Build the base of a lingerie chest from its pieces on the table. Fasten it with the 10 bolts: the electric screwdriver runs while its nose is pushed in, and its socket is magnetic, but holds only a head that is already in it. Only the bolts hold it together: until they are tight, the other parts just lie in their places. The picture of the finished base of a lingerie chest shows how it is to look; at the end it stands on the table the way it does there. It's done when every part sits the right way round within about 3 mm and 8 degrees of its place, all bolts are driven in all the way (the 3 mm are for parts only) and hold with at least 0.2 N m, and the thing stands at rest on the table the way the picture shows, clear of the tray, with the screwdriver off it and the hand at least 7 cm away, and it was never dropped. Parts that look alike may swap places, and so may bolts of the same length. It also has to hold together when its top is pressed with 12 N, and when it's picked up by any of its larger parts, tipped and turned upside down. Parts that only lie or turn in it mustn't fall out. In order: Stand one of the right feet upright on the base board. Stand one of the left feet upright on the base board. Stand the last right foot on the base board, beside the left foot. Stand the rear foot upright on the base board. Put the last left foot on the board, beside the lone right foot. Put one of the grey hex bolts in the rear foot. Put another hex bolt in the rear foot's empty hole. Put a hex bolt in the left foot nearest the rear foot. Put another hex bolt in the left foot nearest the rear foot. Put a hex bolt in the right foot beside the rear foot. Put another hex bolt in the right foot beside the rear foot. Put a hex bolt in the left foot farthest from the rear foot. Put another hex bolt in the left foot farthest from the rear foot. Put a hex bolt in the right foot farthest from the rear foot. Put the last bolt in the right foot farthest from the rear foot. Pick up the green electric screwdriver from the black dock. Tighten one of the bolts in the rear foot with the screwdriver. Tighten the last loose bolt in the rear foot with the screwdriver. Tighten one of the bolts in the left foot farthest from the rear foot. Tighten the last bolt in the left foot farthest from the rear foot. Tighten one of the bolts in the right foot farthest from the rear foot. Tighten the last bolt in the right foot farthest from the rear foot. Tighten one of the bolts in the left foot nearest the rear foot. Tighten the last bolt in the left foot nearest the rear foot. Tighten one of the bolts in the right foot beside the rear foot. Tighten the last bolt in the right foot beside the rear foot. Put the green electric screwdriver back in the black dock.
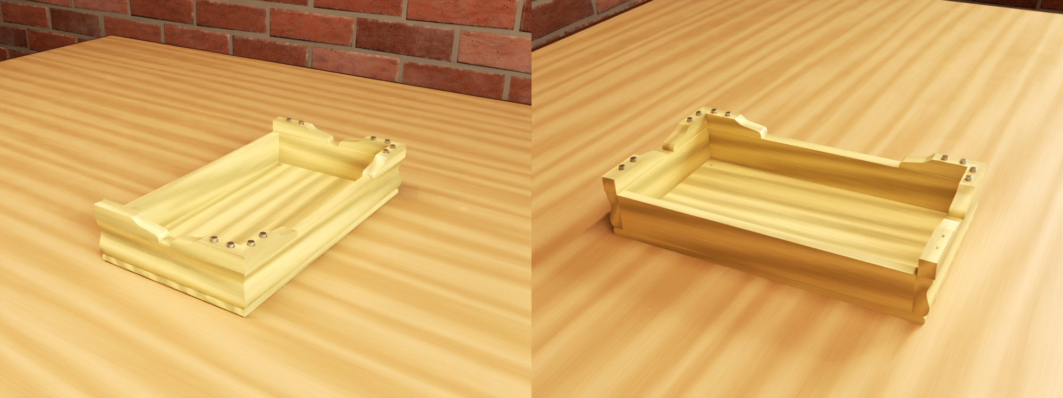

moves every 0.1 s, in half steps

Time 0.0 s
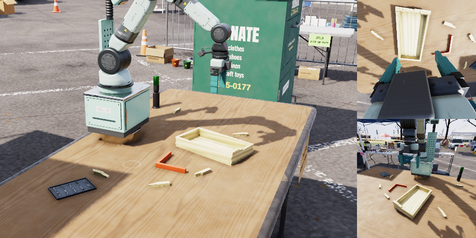C519 R543618678500600500460500408094e476518701

hold
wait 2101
R499504494500492500500
R495510483500476498500
R493522471499458496500
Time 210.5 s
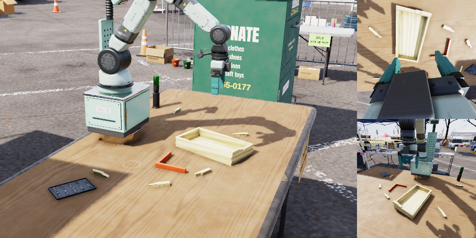C519 R542620675501600500471500404094e476518700

R492534461499444496500
R491542457499438496500
R491544457499436494500
R492546459501436494500
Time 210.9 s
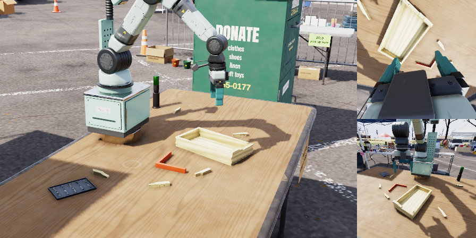C519 R540629666504600501518500402094e477521691

R490546459501436496500
R490546459501438496500
R487548457501436496500
R490548459503436495500
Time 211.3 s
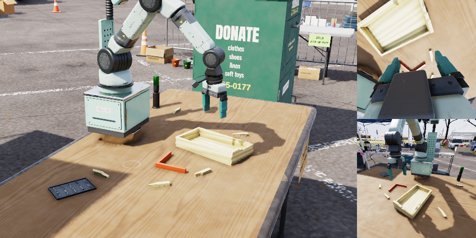C519 R538639657506600505561501421094e477527679

R488550459503438495500
R487552457503438495500
R489552457504438497500
R487554457504436497500
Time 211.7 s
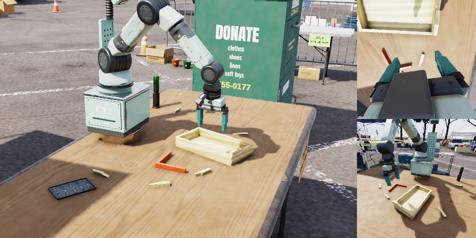C519 R535651648504599511591501459094e476536664

R486554460504436497500
R486554460506438499500
R486556460506438499500
R485556458504438499500
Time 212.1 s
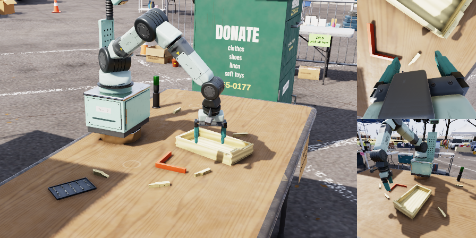C519 R532663639499599517600500505094e475549652

R485556458504436499500
R485558458504436501500
R487562457504438501500
R490562461504444501500
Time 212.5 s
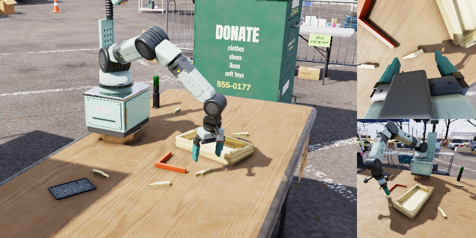C519 R529676630490598518586500551094e475565644

R489560469502454502500
R493542481500470500500
R497520490500486500500
hold
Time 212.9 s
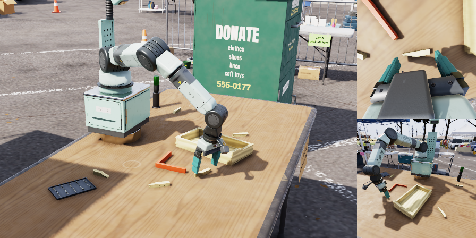C519 R527683626486598516575500566094e477575641

hold
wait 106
R500502500
R500506500
R498510500
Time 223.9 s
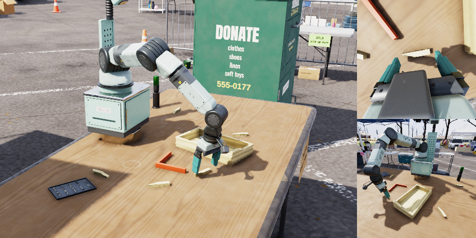C519 R527684626486598516575500566094e477575641

R498512500
R500510500
R500510500
R500510500
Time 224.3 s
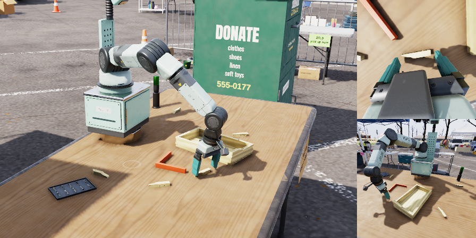C519 R527686626486598516575500566094e477576641

R500512500
R500512500
R498512500
R500510500
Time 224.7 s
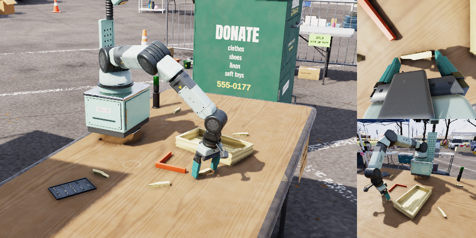C519 R527689626486598516575500566094e478578641

R500506498
R500504498
hold
hold
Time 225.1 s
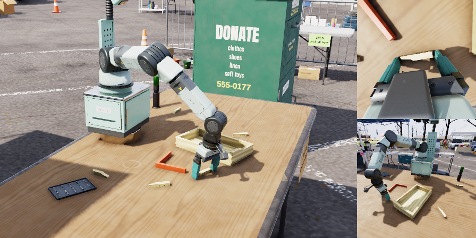C519 R527690626486598516575500566094e478579641

R500500500498500500460
R500500500498500500460
R500500500500500500460
R500500500
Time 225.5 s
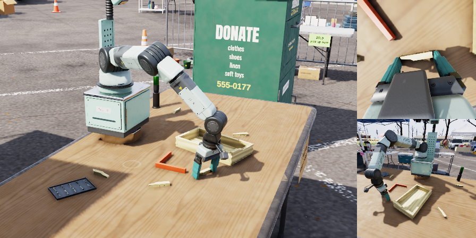C519 R527690626486598516575500566080e478579641

R500500500500500500460
R500500500500500500490
R500500500500500500490
R500500500500500500490
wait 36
R502498500497504496500
R507492495488512490500
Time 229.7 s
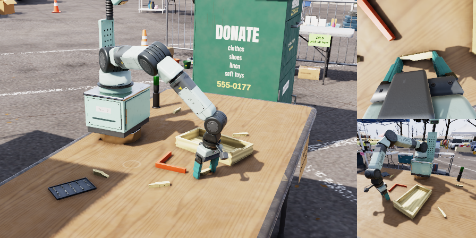C519 R527690626487598515576500565079e478578641

R509490491477522483500
R512490488468528477500
R514494486460534476500
R514496484456536478500
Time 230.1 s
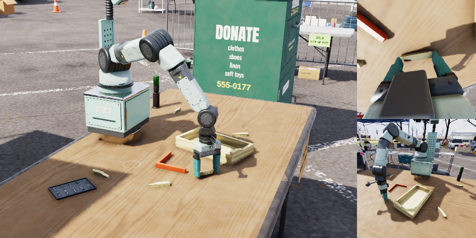C519 R530688623503600493588501548079e481566647

R511496482457534480500
R510496484461530484500
R506496487464528487500
R506494487462528490500
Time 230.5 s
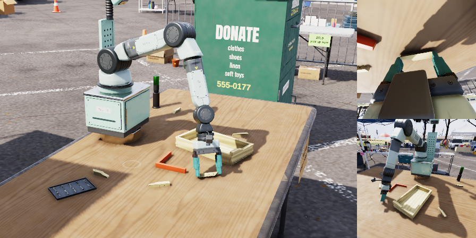C519 R531688620510592463597500525079e504562675

R507492483458530492500
R507492483453532495500
R507492483449534498500
R504494485447536500500
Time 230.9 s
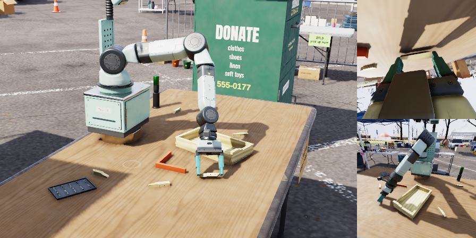C519 R532686616501575434600500502079e521582710

R502496486448536504500
R500498490452532505500
R499504494462526506500
R497506496475518506500e494556503
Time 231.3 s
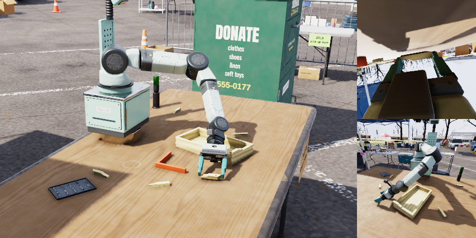C519 R533685614481549415598500478079e521606724

R498504498486510504500
hold
R500500500
hold
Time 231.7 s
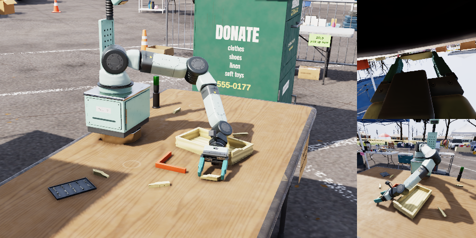C519 R532686614476543413596500474079e521609723

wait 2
R500502500
R500506500
R500510500
R500508500
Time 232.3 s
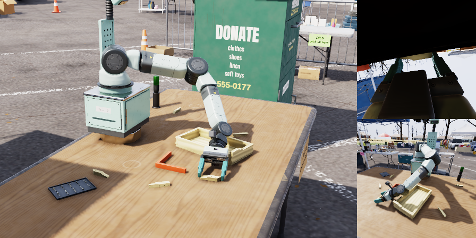C519 R532687614476543413597500474079e521610723

R498506500
R498508500
R500500500
hold
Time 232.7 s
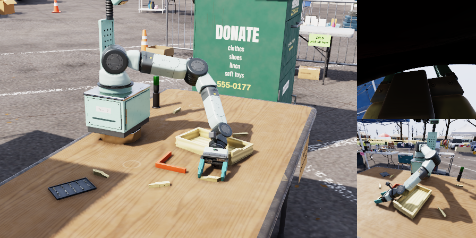C519 R532687614476543413597500474079e521610723

hold
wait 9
R500500500500500500516
hold
hold
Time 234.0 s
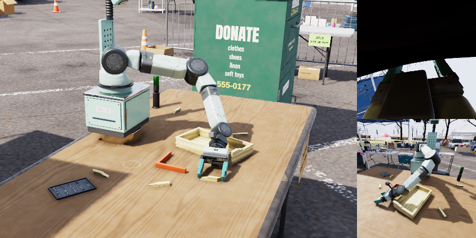C519 R532687614476543413597500474089e521610723

hold
R498498500502502500500
R498484500508510497500
R496470499516522496500
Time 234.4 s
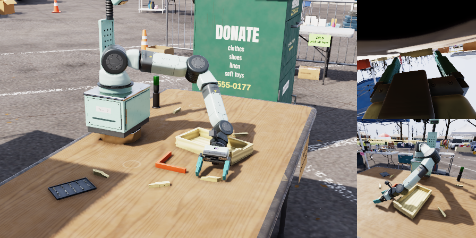C519 R532685614472547416595500469094e521607721

R494470501523534490500
R492480503528544486500
R492488503532550483500
R493494505531550479500
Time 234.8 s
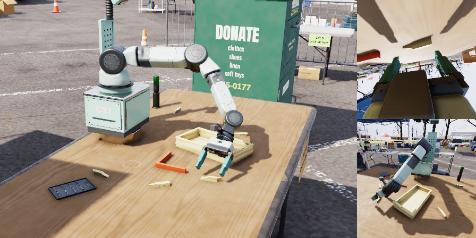C519 R530681615455567440580500439094e521590703

R495498507529552475500
R497502507526552474500
R499502504524552472500
R503504504522550470500
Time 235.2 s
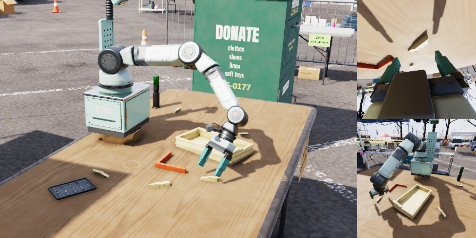C519 R530681616454584473550500414094e515584684

R505504503517550467500
R505504503513550466500
R504506501511552464500
R506508499508552462500e472470464
